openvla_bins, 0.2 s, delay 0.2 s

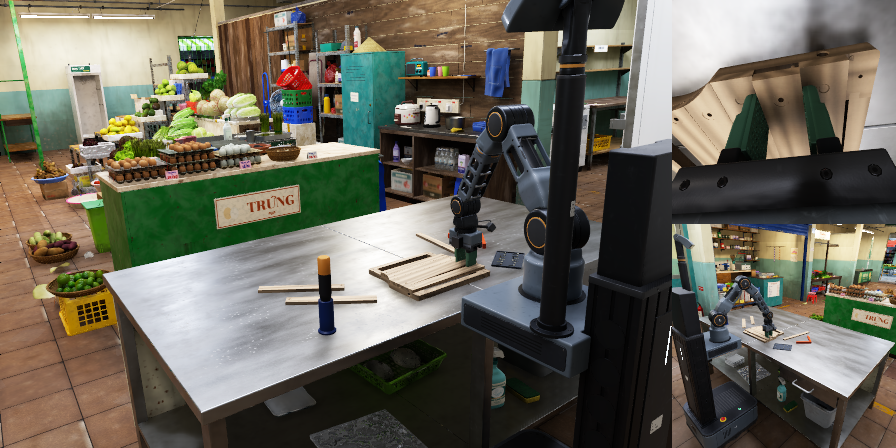R 423 118 1738, 8 94 32, 56 22 -80, 34. Base. Camera 1415, -4 -96 -28

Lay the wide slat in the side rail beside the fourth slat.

128 126 128 128 128 128 133 128 128 128
